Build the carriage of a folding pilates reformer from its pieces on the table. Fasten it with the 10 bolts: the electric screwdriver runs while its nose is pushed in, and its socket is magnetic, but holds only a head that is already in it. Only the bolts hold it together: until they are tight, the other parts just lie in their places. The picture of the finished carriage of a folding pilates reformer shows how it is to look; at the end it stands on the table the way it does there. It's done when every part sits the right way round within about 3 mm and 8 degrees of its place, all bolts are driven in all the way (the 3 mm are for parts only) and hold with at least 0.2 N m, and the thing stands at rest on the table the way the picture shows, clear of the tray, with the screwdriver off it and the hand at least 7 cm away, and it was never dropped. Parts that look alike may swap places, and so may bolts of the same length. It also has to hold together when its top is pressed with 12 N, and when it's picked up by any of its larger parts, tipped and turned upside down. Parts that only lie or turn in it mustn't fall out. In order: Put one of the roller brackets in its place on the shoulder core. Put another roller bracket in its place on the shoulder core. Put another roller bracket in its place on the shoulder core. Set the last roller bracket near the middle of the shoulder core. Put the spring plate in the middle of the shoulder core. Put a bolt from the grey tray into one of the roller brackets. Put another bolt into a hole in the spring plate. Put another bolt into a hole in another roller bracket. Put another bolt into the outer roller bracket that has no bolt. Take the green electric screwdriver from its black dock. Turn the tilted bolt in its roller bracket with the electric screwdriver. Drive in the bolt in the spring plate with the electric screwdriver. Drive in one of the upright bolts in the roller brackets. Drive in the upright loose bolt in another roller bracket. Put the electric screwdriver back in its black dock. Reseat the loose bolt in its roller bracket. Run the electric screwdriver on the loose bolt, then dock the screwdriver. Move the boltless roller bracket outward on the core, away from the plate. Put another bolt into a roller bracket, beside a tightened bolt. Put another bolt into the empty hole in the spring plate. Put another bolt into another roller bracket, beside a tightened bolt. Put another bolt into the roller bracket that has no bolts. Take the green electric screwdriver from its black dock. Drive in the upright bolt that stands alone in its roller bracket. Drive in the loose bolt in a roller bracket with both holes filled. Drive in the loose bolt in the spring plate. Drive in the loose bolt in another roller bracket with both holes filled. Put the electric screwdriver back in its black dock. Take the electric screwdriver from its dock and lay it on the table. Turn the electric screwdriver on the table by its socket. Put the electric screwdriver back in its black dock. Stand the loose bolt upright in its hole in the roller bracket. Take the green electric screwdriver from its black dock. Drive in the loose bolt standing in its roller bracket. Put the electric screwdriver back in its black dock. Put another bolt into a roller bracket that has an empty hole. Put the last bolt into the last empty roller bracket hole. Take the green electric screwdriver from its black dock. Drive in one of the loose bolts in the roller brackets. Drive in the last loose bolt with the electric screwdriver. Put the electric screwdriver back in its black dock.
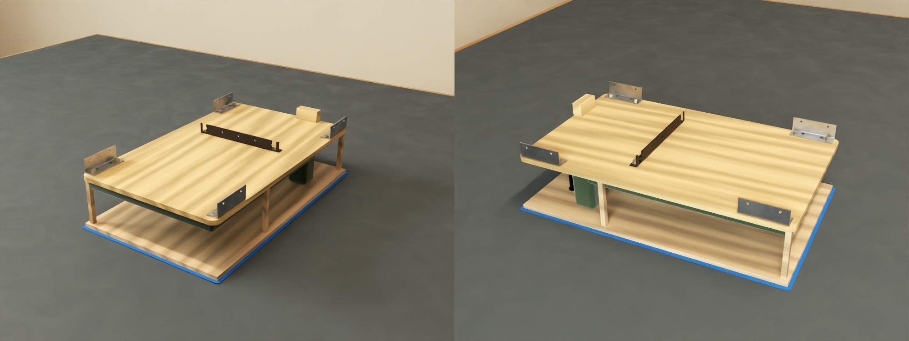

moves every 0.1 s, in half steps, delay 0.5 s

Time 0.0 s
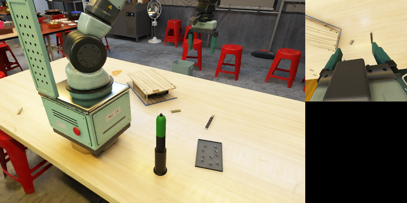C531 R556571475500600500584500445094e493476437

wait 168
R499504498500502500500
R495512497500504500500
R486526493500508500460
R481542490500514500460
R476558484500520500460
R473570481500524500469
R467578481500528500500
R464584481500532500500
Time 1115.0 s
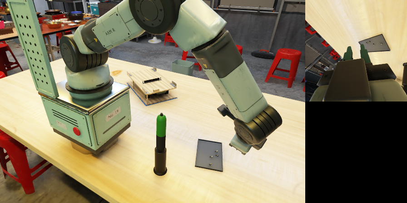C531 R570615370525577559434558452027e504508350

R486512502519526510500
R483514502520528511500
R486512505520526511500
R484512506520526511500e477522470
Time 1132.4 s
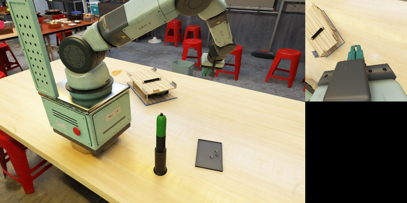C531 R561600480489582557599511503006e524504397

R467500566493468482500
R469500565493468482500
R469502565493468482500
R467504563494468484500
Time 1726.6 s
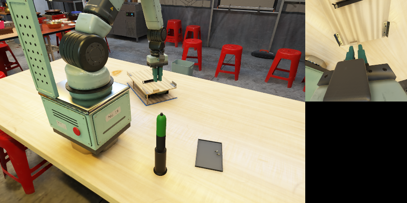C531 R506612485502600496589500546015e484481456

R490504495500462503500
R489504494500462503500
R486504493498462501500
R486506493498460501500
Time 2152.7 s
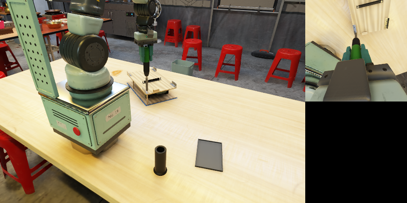C531 R493584479500600500590500543030e466463433

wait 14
R499500498
R497504500
R497508500
R500512500
R500514500
R500514500
R500514500
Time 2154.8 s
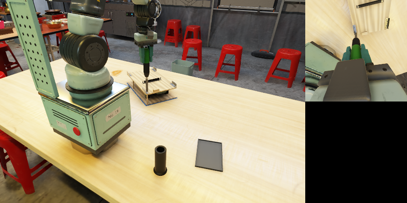C531 R492584479500600500591500543030e466463434

hold
R499508498
R499506498
hold
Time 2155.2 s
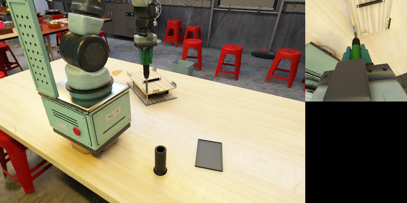C531 R492587479500600499591500543030e467464435

hold
hold
hold
hold
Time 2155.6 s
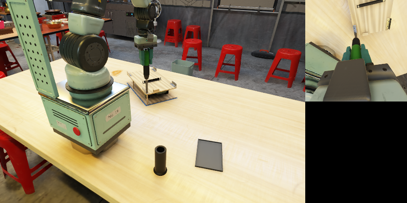C531 R492587479500600499590500543030e467464435

hold
hold
hold
R500508500
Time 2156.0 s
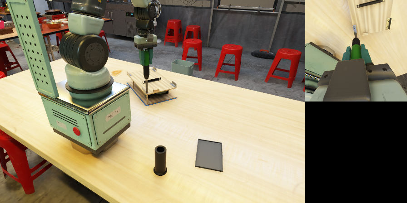C531 R492587479500600500590500543030e467464435

hold
hold
R499506498
hold
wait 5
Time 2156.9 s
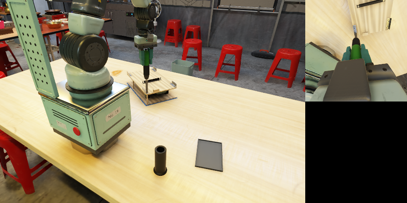C531 R492587479500600500590500543030e467464435

hold
hold
hold
hold
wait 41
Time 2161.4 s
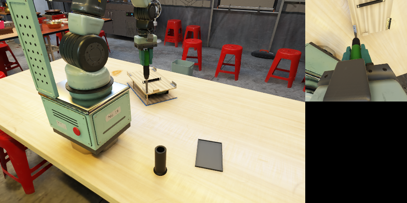C531 R492587479500600500591500543030e467464435

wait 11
R498502501
R498500501
R500496500
R500488500
R500478500
R502468499
R506464495
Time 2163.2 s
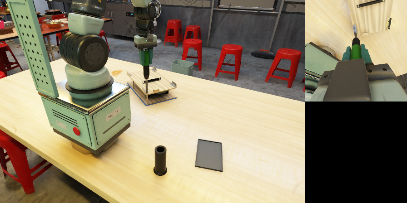C531 R492587479500600499591500543030e467464435

R512464487
R523466477
R537472463
R549478447
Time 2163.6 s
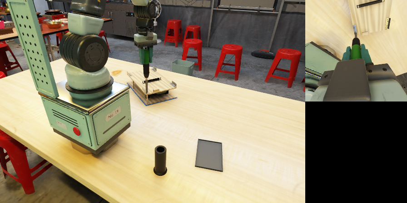C531 R492583479500600500590500543030e465462432

R556486433
R561492420
R560496416
R555494414
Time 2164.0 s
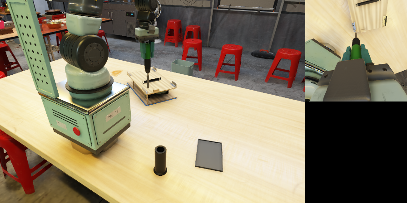C531 R496577475500600500590500543030e463461427

R553494411
R549496404
R541500404
R528500407
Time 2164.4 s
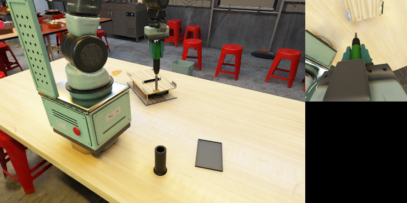C531 R508574461500600500590500543030e463460421

R519498404497500500500
R514498400
R508498400
R502494402
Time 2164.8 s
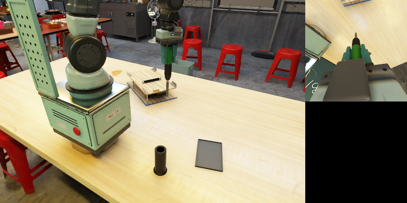C531 R518574442500600500590500543030e464459416

R497492399
R490494397
R481496397500500500500
R474498400
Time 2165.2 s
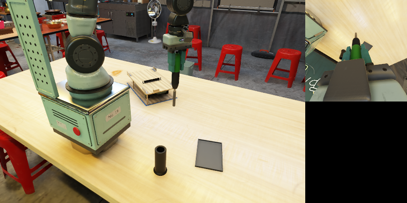C531 R522574422500600499590500543030e464459412

R467496404
R461496407
R459496416
R455500425
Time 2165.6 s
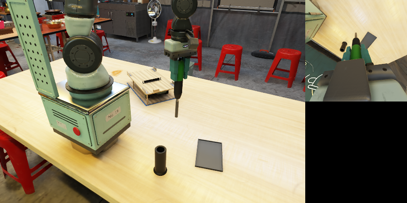C531 R521573400500600500590500543030e462458407

R460504439
R467508457
R479508473
R488508486
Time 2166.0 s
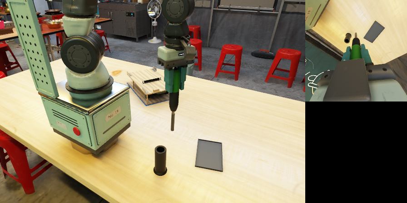C531 R514573380500600500590500543030e459458403

hold
hold
hold
hold
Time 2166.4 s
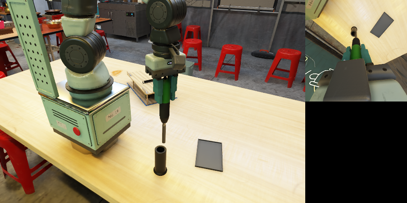C531 R507574369500600500590500543030e459458401

hold
hold
hold
hold
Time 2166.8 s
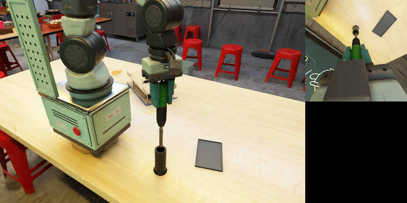C531 R506575368500600499590500543030e459458401

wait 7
R500500500
R500506500
R500514500
R500520500
R500528500
R498538501
R498546501
R500552500
R500558500
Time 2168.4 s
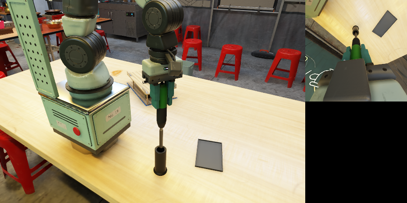C531 R506577368500600499590500543030e462459401

R502558499e552524462
R502552499
R499542498
R497528500e520514472
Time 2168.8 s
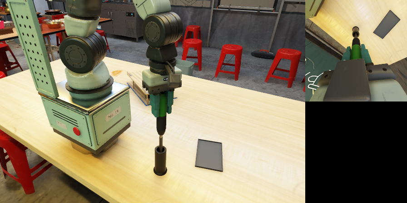C531 R506586368500600499590500543030e471461398

R497516500
R500512500
R500506500
R500502500e499502490
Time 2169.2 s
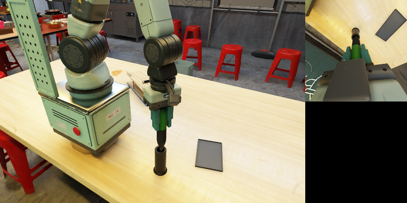C531 R506598367500600499591500543030e481466391

hold
hold
hold
hold
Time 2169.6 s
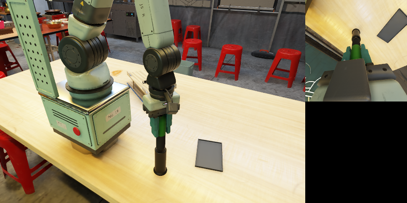C531 R506602367500600499590500543030e483467388

hold
hold
R500500500500500500514
R500500500500500500512
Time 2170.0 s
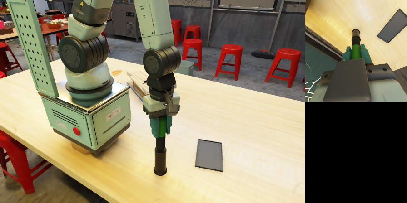C531 R506602367500600500590500543030e483467387

hold
hold
R500500500500500500511
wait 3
R500498500500500500506
